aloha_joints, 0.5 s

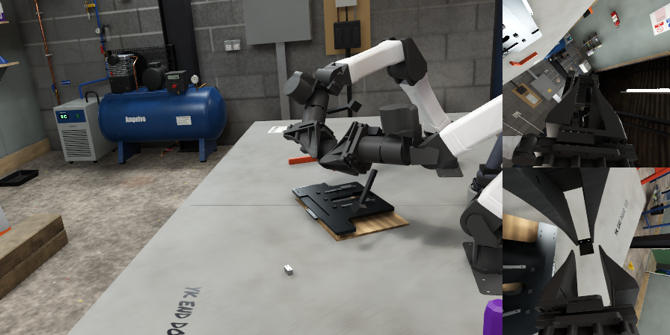R joints 40 33 68 39 60 82, 398 139 180, 12 74 -66, 48 55 69, 42. L joints 22 -34 159 -29 76 -46, 381 161 174, 81 -58 -11, 47 54 70, 23. Camera 276 1222 540, 25 -91 -32, -97 -23 -10
[0.381, -0.589, 2.779, -0.510, 1.334, -0.805, 0.30, 0.694, 0.574, 1.195, 0.672, 1.055, 1.438, 0.57]

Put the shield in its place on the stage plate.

[0.381, -0.589, 2.779, -0.510, 1.333, -0.806, 0.25, 0.693, 0.575, 1.194, 0.670, 1.052, 1.437, 0.25]
